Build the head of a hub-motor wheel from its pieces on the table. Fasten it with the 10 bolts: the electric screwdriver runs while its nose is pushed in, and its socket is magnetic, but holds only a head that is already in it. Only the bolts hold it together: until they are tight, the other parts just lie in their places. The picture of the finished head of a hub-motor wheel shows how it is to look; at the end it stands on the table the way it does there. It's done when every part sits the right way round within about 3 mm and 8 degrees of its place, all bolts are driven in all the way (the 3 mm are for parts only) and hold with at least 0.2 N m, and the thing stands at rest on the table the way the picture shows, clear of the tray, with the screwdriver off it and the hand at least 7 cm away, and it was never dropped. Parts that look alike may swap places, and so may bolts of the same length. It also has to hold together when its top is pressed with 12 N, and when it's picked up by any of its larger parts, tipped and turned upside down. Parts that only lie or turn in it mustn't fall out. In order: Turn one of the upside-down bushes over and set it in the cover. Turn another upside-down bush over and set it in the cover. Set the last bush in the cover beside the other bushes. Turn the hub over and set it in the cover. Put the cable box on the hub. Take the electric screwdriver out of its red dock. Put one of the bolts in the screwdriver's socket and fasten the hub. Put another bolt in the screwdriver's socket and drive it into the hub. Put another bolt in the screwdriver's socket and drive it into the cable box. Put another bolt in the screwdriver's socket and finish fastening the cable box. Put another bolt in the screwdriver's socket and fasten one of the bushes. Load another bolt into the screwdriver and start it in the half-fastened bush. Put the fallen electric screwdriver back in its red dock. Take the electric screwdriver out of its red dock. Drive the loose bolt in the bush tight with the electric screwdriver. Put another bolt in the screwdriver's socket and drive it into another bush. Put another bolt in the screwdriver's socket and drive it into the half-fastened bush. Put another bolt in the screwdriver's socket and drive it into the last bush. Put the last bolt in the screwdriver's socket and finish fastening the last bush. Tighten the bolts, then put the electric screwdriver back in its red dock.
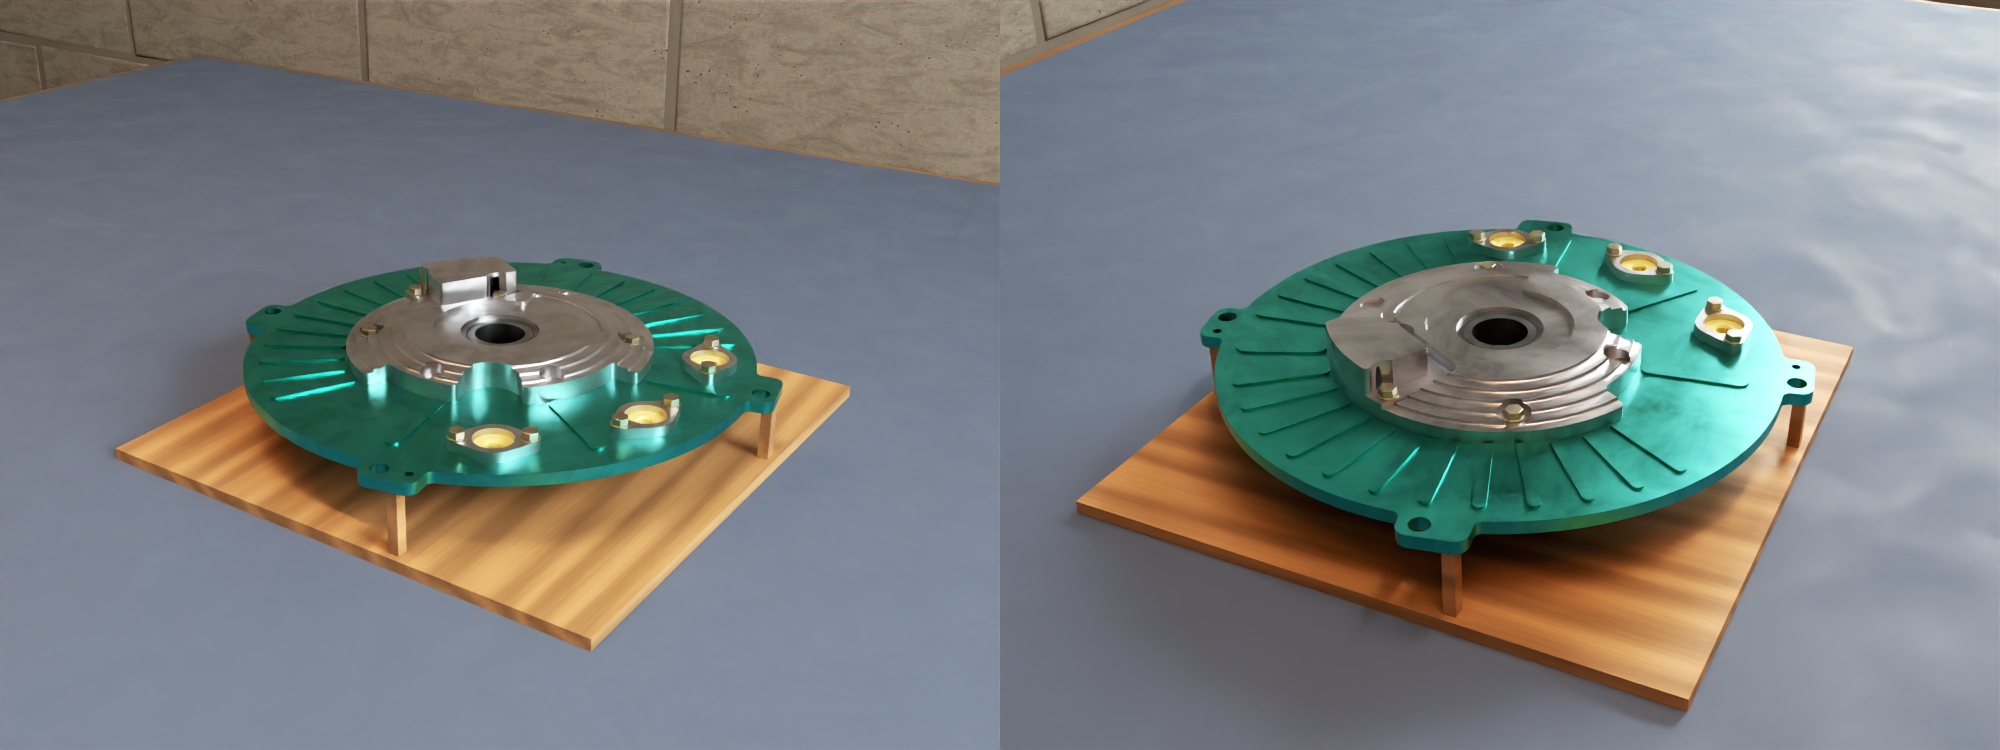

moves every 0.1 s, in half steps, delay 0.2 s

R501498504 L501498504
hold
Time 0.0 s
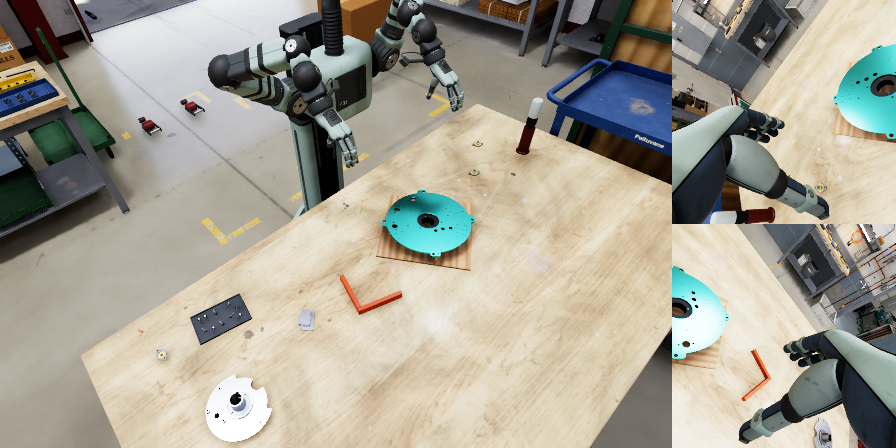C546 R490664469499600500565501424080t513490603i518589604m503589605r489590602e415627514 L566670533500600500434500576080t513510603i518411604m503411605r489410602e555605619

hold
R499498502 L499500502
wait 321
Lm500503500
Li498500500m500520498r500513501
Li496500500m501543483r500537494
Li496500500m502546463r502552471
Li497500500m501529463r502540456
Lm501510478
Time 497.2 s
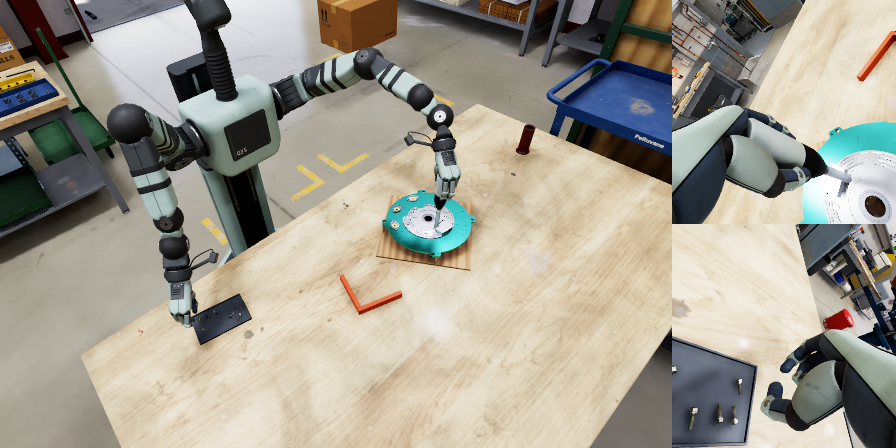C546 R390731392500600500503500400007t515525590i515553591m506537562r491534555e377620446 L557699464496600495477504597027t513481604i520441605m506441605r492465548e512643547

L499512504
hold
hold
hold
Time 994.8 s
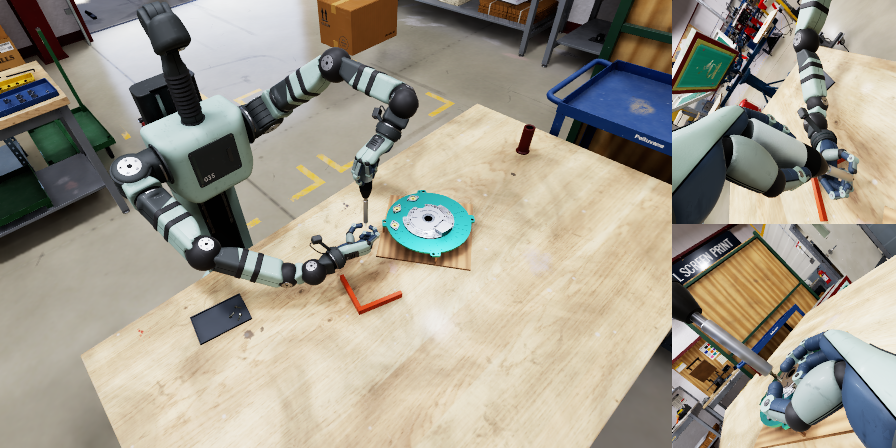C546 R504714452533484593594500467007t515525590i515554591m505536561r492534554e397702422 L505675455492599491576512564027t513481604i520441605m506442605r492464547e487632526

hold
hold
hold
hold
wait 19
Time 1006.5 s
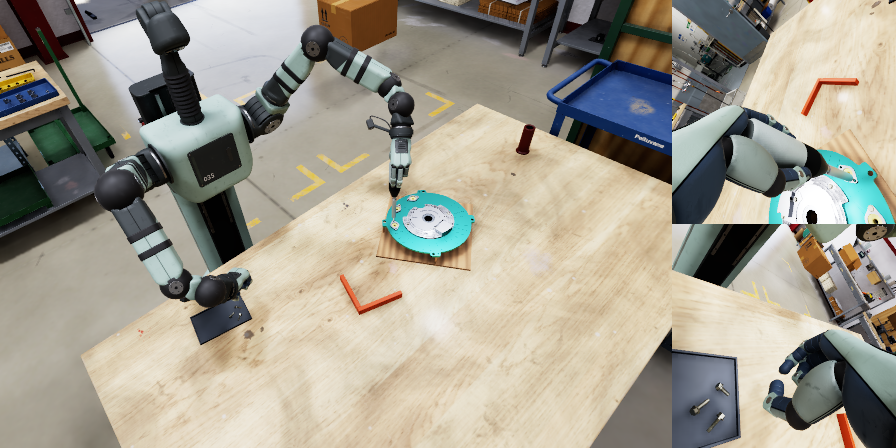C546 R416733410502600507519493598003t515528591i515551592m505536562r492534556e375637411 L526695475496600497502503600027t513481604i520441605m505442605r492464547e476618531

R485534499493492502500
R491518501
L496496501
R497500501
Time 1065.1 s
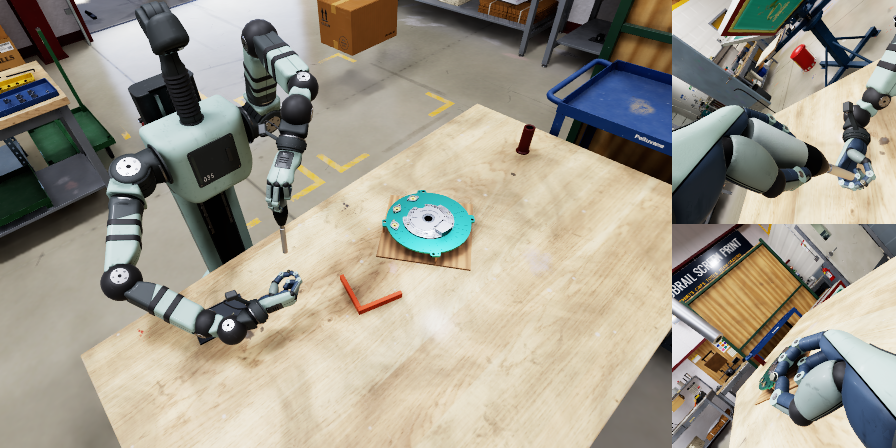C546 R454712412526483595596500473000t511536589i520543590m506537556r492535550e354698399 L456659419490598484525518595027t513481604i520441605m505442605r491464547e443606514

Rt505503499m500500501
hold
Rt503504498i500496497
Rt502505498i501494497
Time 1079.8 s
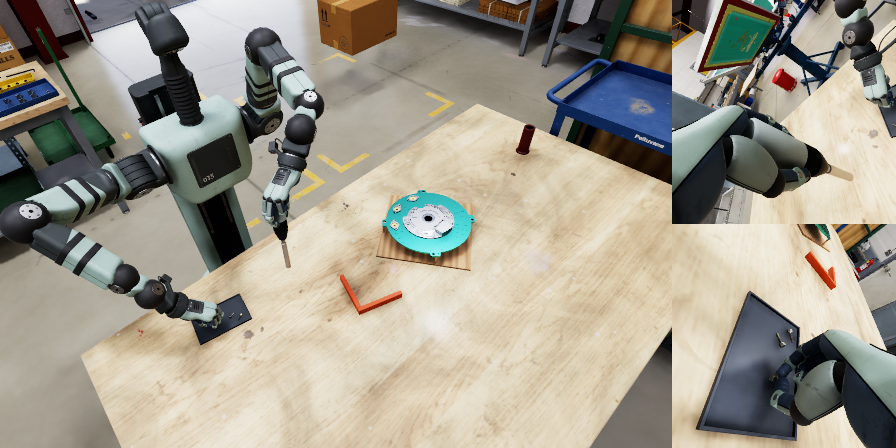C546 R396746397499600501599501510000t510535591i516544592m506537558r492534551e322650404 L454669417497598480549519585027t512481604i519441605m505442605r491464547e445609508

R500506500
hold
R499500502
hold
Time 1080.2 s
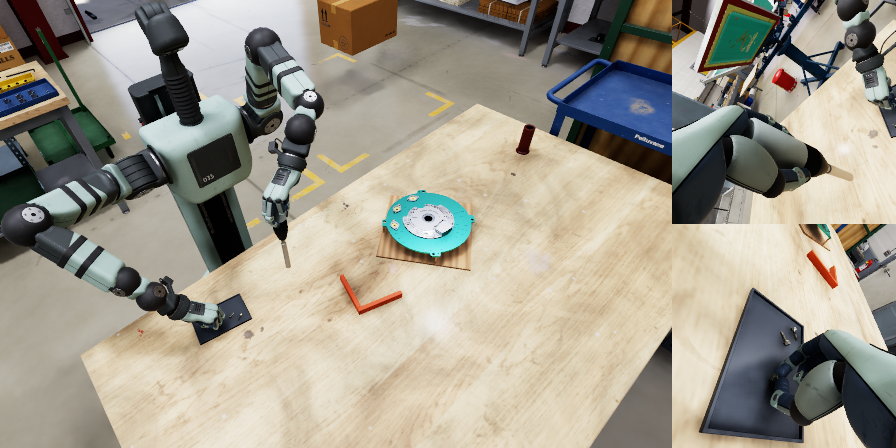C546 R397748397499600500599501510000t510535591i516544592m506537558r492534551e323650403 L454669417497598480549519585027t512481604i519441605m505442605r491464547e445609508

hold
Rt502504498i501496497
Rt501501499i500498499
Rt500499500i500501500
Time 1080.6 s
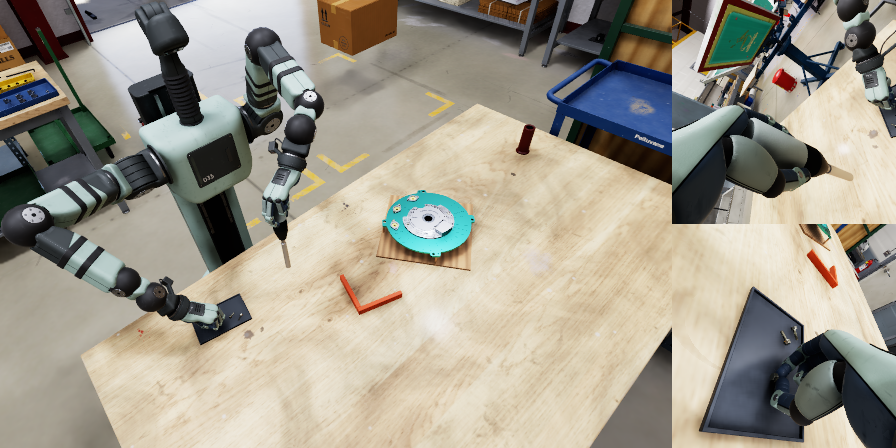C546 R397748397499600500599501510000t510535591i516544592m506537558r492534551e323650403 L454669417497598480549519585027t512481604i519441605m505442605r491464547e445609508

Li499516496
Rt500499500i500501500
Rt500499500i500501500
Rt500497500i499503500 Li498516495
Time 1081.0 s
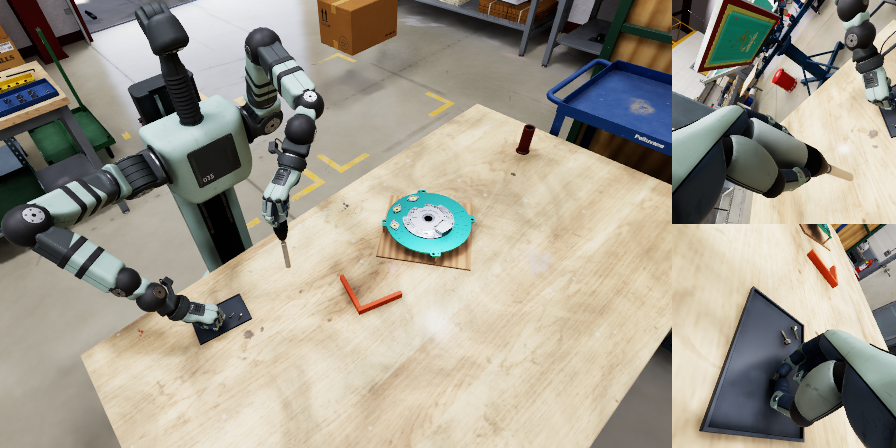C546 R396748397499600500599501510000t510534591i516545593m506537558r492534551e323650403 L454669417497598480549519585027t512481604i519441605m505442605r491464547e445609508

Rt501494500i499506500m500500501r500500501
Rt503493500i499506499m500500502r500500503
Rm500499503
Rt503498500r500500503
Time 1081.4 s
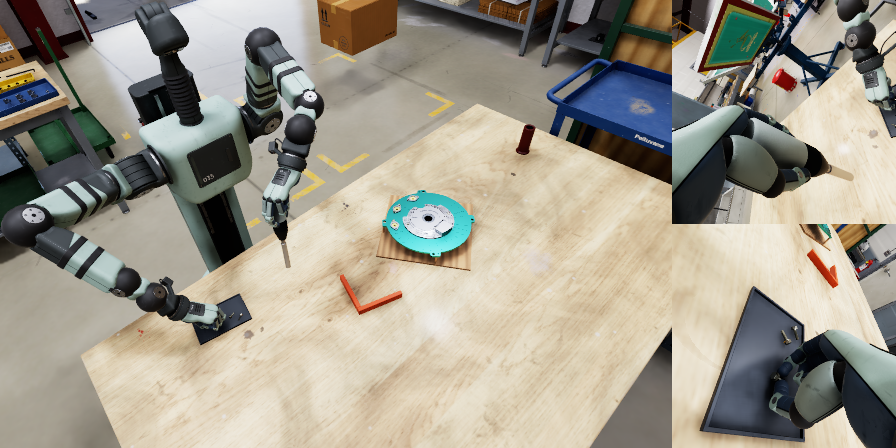C546 R396748397499600500599501510000t510531591i515548592m506537558r492534551e323650403 L454669417497598480549519585027t512481604i519441605m505442605r491464547e445609508

Rm499500502
hold
hold
Rm500500501
hold
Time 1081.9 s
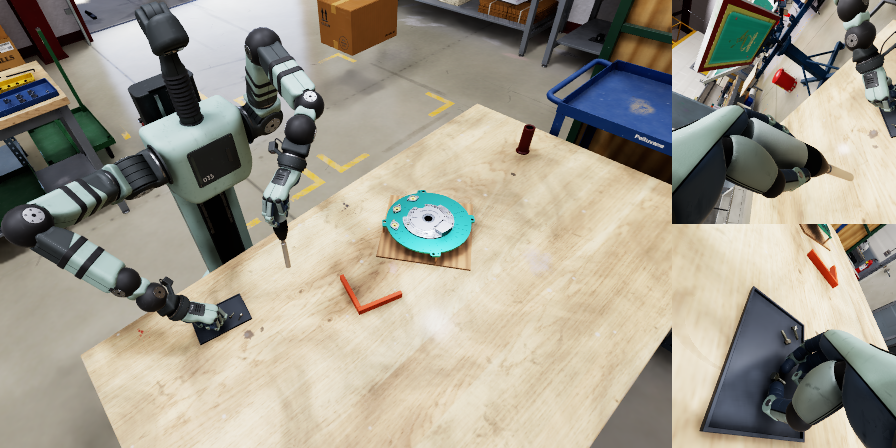C546 R396748397499600500599501510005t514526591i515553592m505536562r492534555e323650403 L454669417497598480549519585027t512481604i519441605m505442605r491464547e445609508

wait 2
R499496504
R499490504
R499482502
R501476503
R501476503
R499480502 Lt504471490
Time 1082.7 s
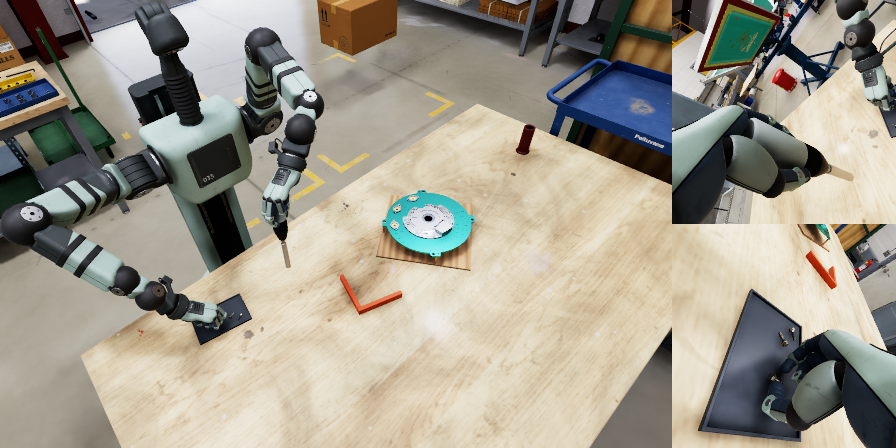C546 R396747397499600500599501510005t514526591i515553592m505536562r492534555e322649404 L454669417497598480549519585027t512481604i519441605m505442605r491464547e445609508

R499488502
hold
hold
hold
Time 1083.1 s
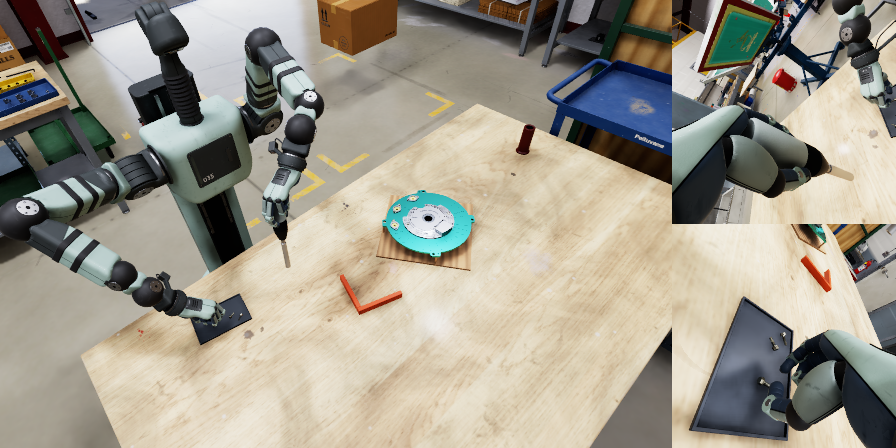C546 R397743396499600500599501510005t514526591i515553592m505536562r492534555e321647405 L454669417497598480549519585027t513481604i519441605m505442605r491464547e445609508

Lt502471489
hold
hold
hold
hold
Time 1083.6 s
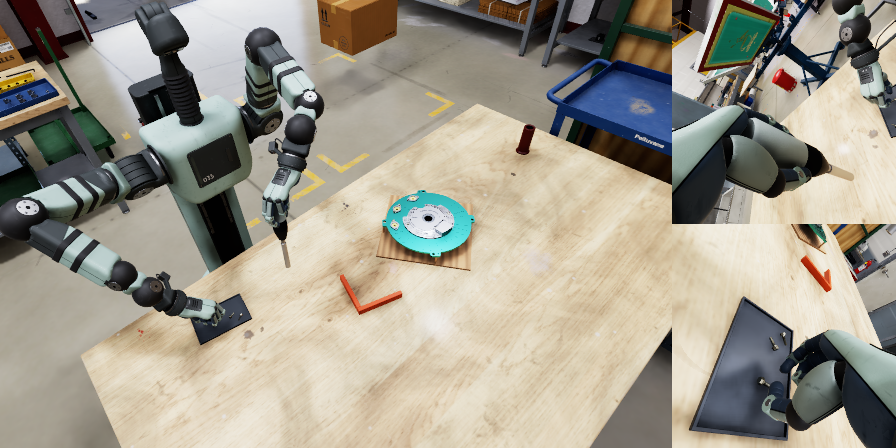C546 R397743396499600500599501510005t514526591i515553592m505536562r492534555e321647405 L454669417497598480549519585027t513481604i519441605m505442605r491464547e445609508

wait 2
Rt500502500i500498500
R501504503498498499500t501502499i501498499m500500499
R501510503498494499500t501505498i501495498m500500498r500500498
R501516503500490500500t501506497i501494497m500500497
R499520502500490500500m500500497r500500498
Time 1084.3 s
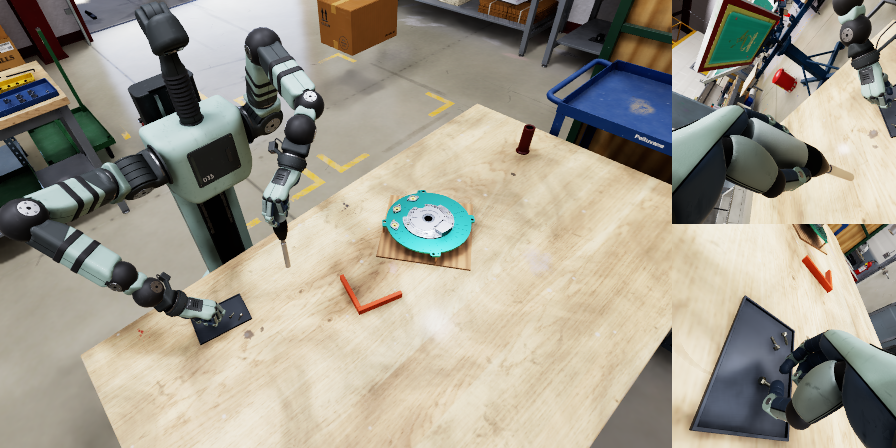C546 R397744397499600500599501512003t514528590i515551591m505536562r492534555e322648405 L454669417497598480549519585027t513481604i519441605m505442605r491464547e445609508

R499518502t499497502i499503502m500500502r500499502
R499512502m500500502
R499508502r500500502
R497512501t500495503m500500501
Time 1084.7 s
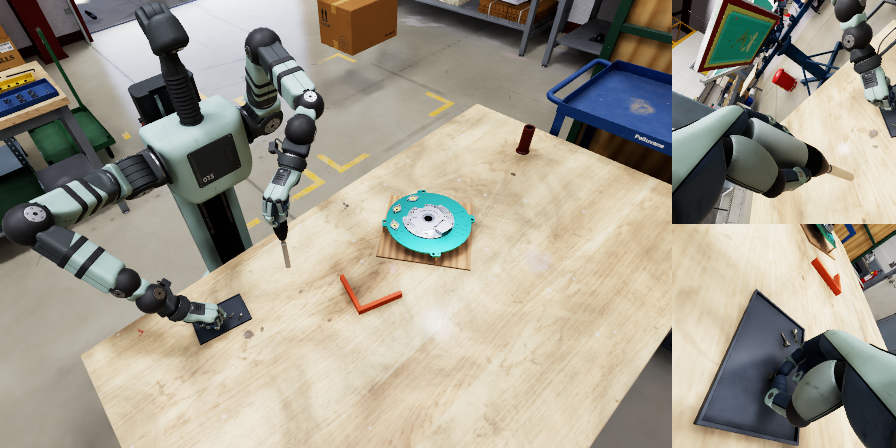C546 R397748396499600500599501517000t515532588i515549590m505536561r492534554e324650403 L454669417497598480549519585027t513481604i519441605m505442605r491464547e445609508

Rt500494504
hold
Rt499493505
R497508503499500502500t498493506
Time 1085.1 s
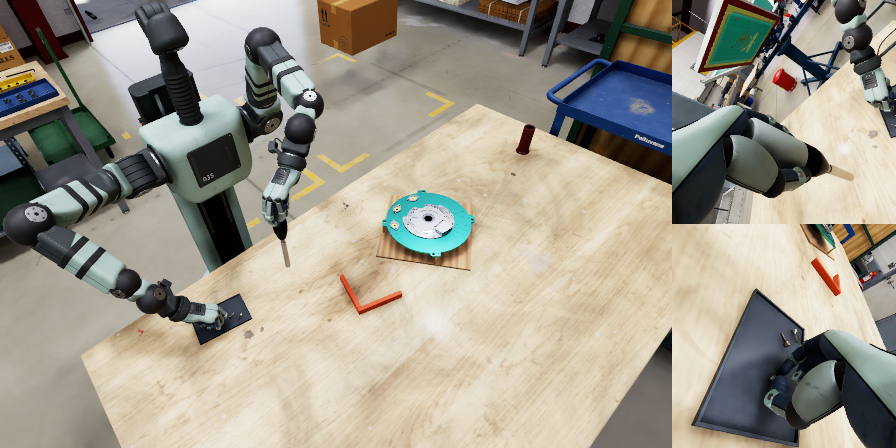C546 R397748396500600500599500517000t516531587i515551592m505536562r492534556e325650403 L454669417497598480549519585027t513481604i519441605m505442605r491464547e445609508

Rt498496505i500498500
R495506503t499497503i500498499
R495504503t500500502i501496498m500500499r500500498
R499496504t501506498i501494497m500500497
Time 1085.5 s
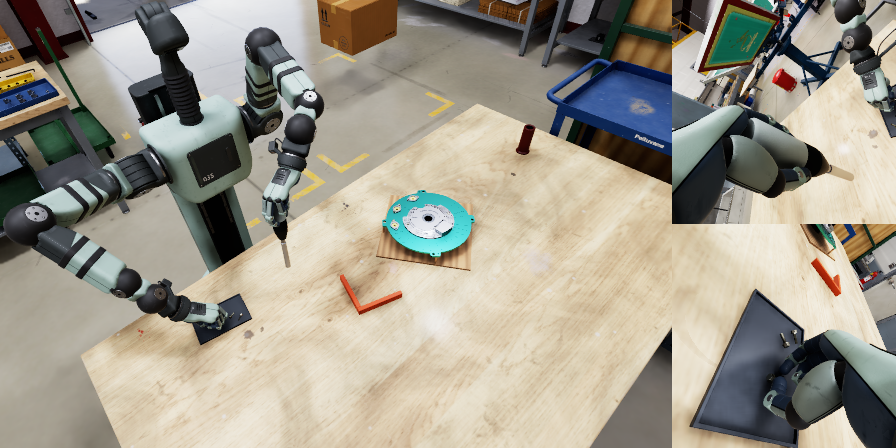C546 R397748396499600500599501517001t515530588i515550592m505536562r492534556e325650403 L454669418497598480549519585027t513481604i519441605m505442605r491464547e445609508

R499494504t501504499i501496499r500500497
Rt500505498i500496499m500500497 Li499516495
R499500502t500502500i500499500m500500497r500500498
Rt500504499i500497499r500500498
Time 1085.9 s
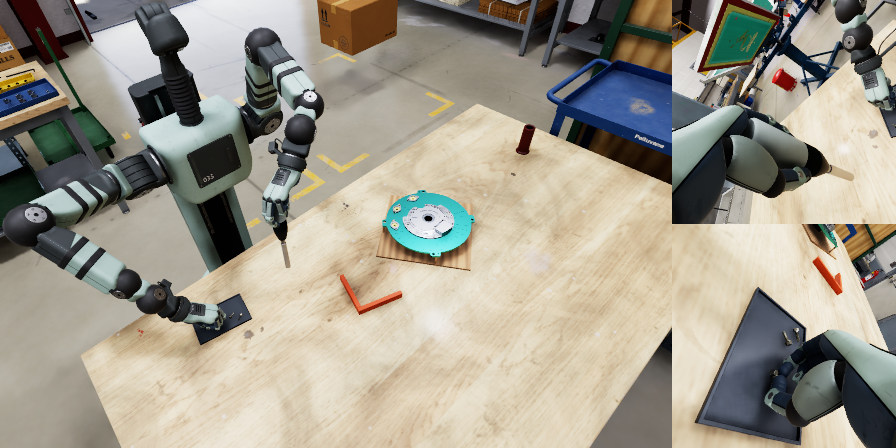C546 R397748396499600500599501517000t515533589i516545590m505536559r492534553e325650403 L454669417497598480549519585027t513481604i519441605m505442605r491464547e445609508

Rt500501500i500499500m500500497r500500498
R499502504i500498500m500501498r500500498
Rm500501499r500501499
hold
Rt500502500m500500501
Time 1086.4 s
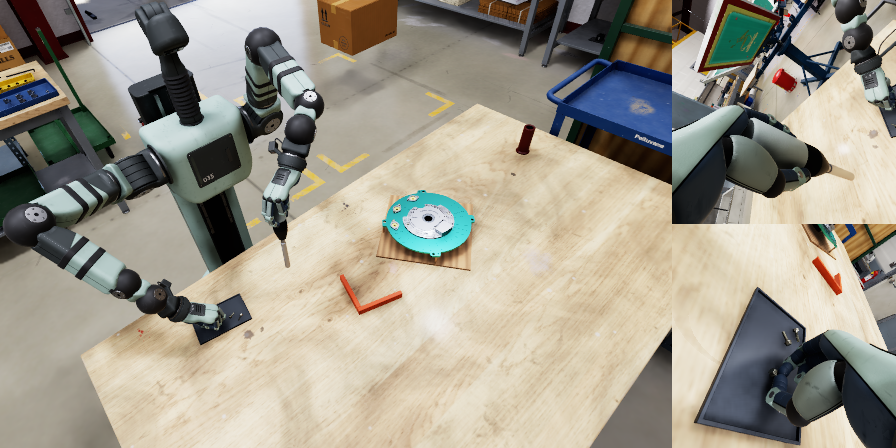C546 R397748396499600500599501517000t515533589i516545590m505537555r492534550e325650403 L454669417497598480549519585027t512481604i521441605m505442605r491464547e445609508

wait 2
Rm500500501e530478499
Rr500500501 Li497516495
Ri501497499m500500501
Rm500500501
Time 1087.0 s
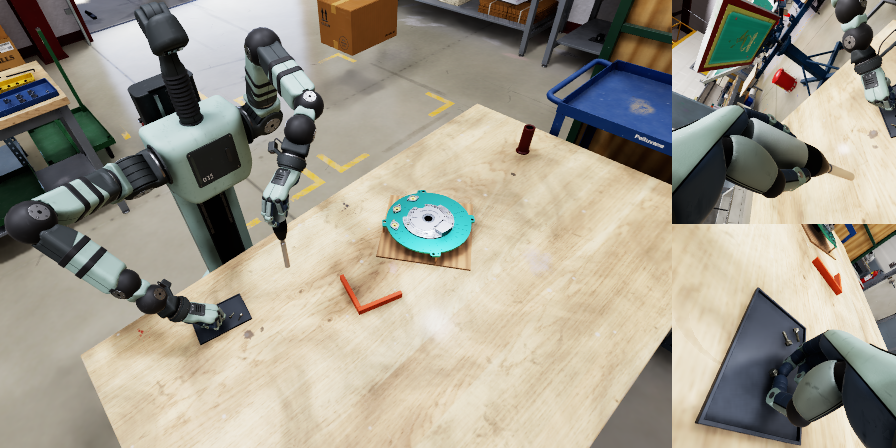C546 R397748396499600500599501517000t515534589i516545591m505537556r492535550e327648403 L453669417497598480549519585027t512481604i521441605m505442605r491464547e445609508

Lt503471490
Rm500500501r500500501
Rt501502500i500496498
Rt501503500
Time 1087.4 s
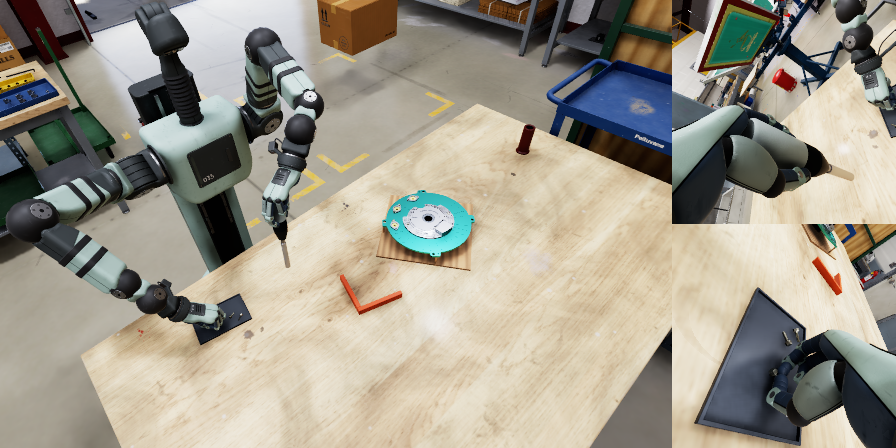C546 R397748396499600500599501517000t514534588i516545591m505537557r492535551e328647403 L454669417497598480549519585027t512481604i520441605m505442605r491464547e445609508

Rt501504499i501495497m500500499r500500499
hold
Rt501504499i501494497m500500498r500500498
Rt501505498 Lt504471490
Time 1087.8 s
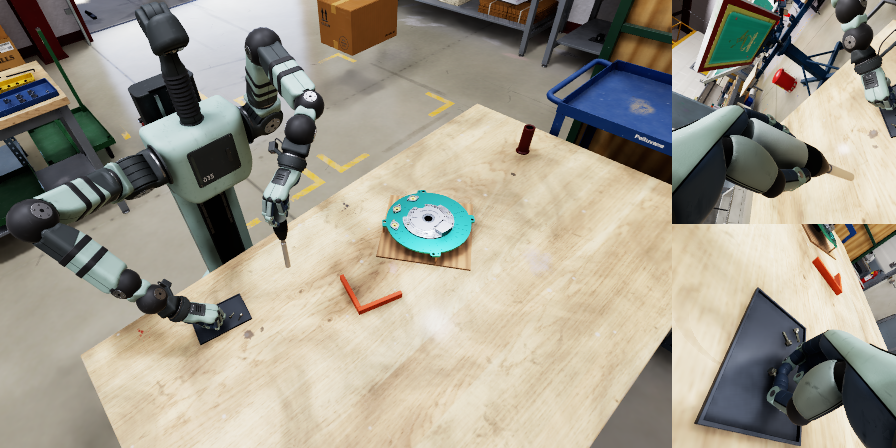C546 R397748396499600500599501517000t515535588i517544591m505537557r492535551e328647403 L454669417497598480549519585027t512481604i520441605m505442605r491464547e445609508

Ri501493497
hold
Rt500502499i499497498m500500502r500500501
Rt499496501i495504500m500500505r500499504 Lm500512495
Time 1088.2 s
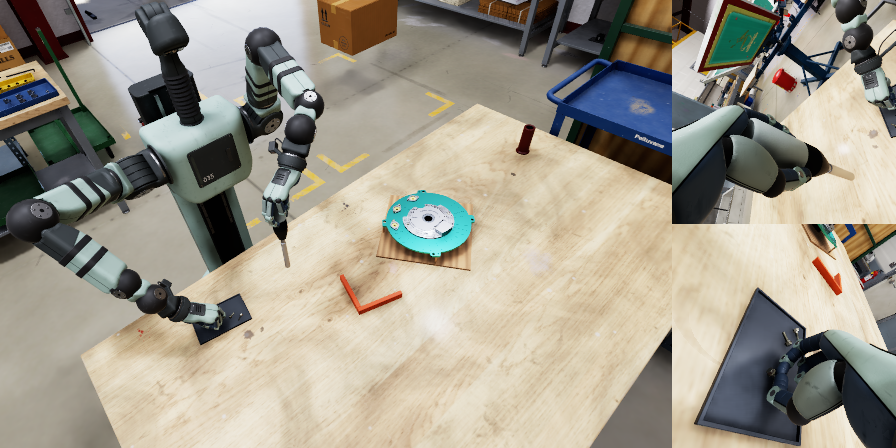C546 R397748396499600500599501517000t515535589i519543591m505537556r492535550e328647403 L454669417497598480549519585027t513481605i520441605m505443605r491464547e445609508

Rt500493502i495508501m500500506r500499506
R499500502t500493502
Rt500493503
Rt501494503
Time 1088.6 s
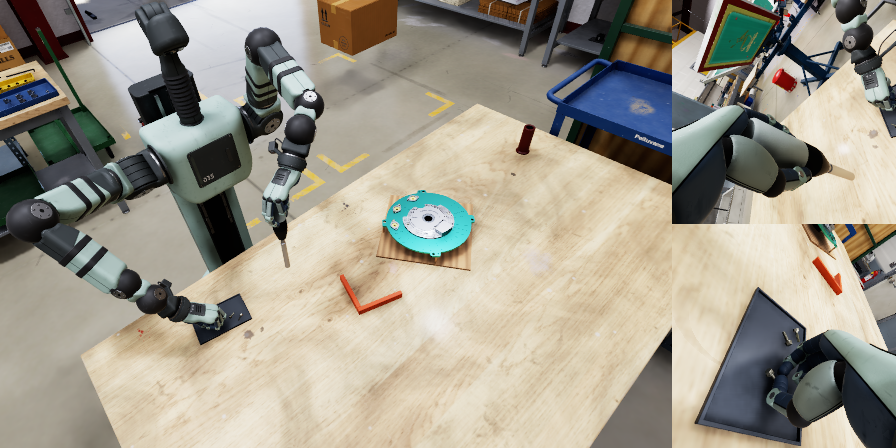C546 R397748396499600500599501517000t514533588i515548591m505537561r492534554e328647403 L454669417497598480549519585027t513481605i520441605m505443605r491464547e445609508

Rt500496502
Rt500499500
R499492502t500501499 Lt502471489
R499486502
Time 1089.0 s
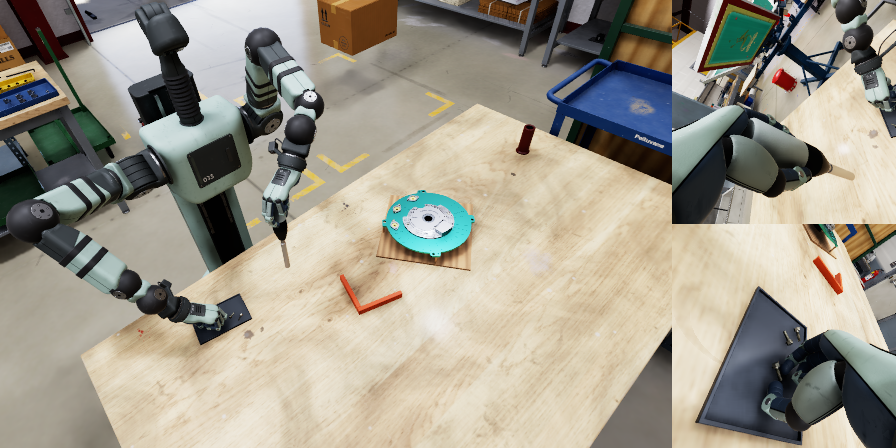C546 R397749396499600500599501517004t515526591i515551591m505537562r492534556e328647403 L454669417497598480549519585027t513481605i520441605m505443605r491464547e445609508

R499484502
R499482502t500501500
R501480503
R501480503
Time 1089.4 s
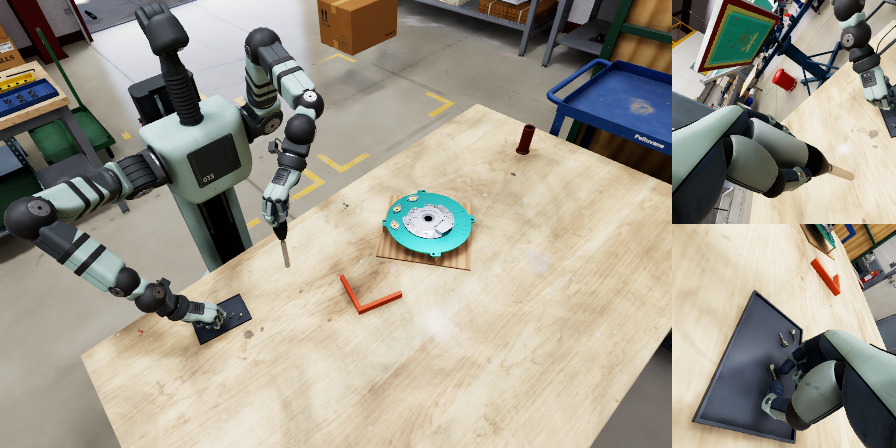C546 R397746396499600500599501517003t515527590i515551591m505537562r492534556e327646404 L454669417497598480549519585027t513481604i520441605m505442605r491464547e445609508

R499484502
R499490502
R499494502
hold
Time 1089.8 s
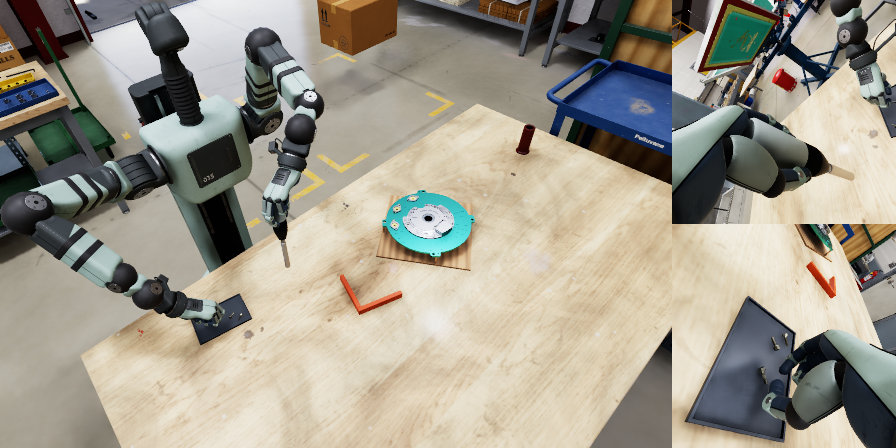C546 R397743396499600500599501517003t515528590i515551591m505537562r492534556e326643405 L454669417497598480549519585027t513481604i520441605m505442605r491464547e445609508

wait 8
Rt500499500i500501500
R501502504i500502500
R502508507500502500500
R502516507500504500500t500499500
R502520507500504500500
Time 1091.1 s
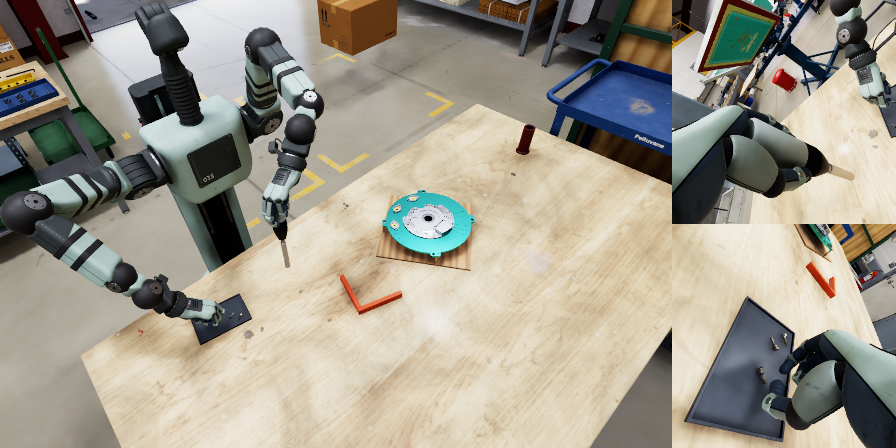C546 R397743396499600500599501517004t515527590i515551591m505537562r492534556e326643405 L454669417497598480549519585027t513481604i520441605m505442605r491464547e445609508

R500520506500504500500
R500516506
R501512504
R501508503
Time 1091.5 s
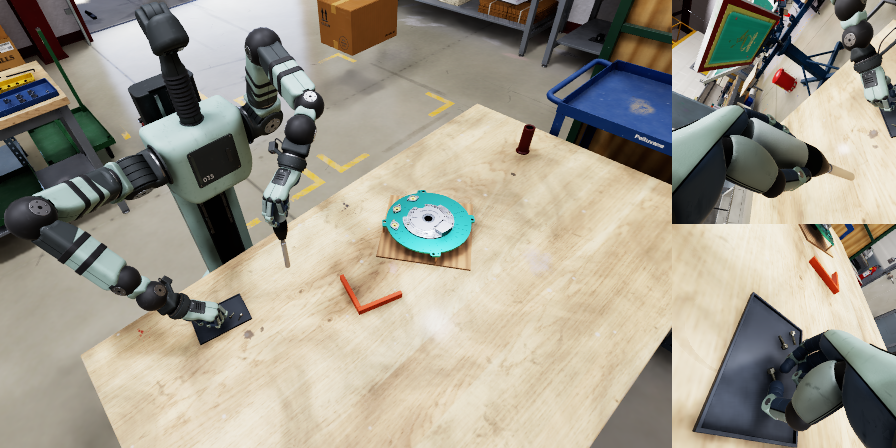C546 R397747397499600500599501514005t515527590i515552592m505537562r492534556e328646404 L454669417497598480549519585027t513481604i520441605m505442605r491464547e445609508

hold
R501500503
hold
hold
Ri499501502
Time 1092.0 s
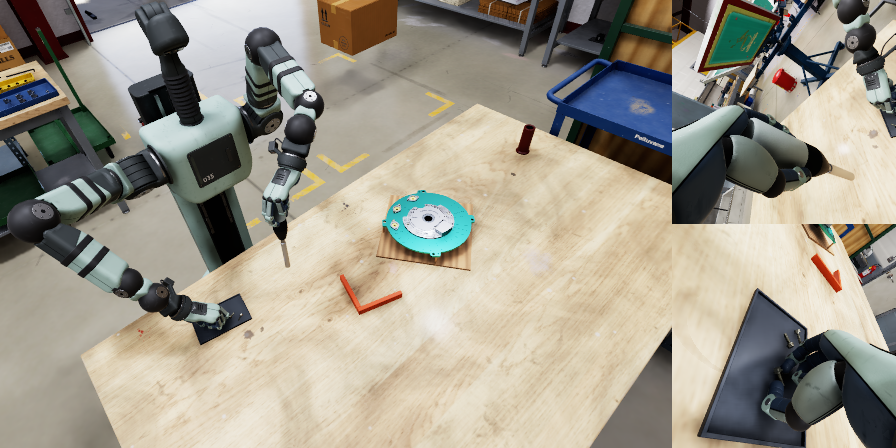C546 R397749397499600500599501514005t515527590i515552591m505537562r492534556e329647403 L454669417497598480549519585027t513481604i520441605m505442605r491464547e445609508

Rt500503500i500498501
Rt500502500i500499500
Rt500505499i500497499m500500499r500500498
R497500503t501506497i501495497m500500497
R499498502i501495498r500500497
Rt500504498m500500497
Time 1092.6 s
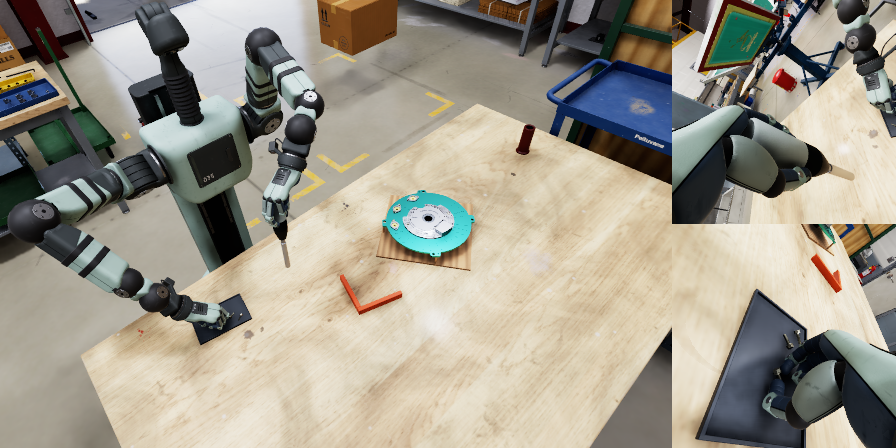C546 R398749397499600500599501514000t515530590i515549590m506537561r492534555e329647403 L454669417497598480549519585027t513481604i520441605m505442605r491464547e445609508

Ri500498500m500500497r500500498
Rt500503500i500497500r500500498
Rm500500497r500500498
Rt500501501i500499500r500500498
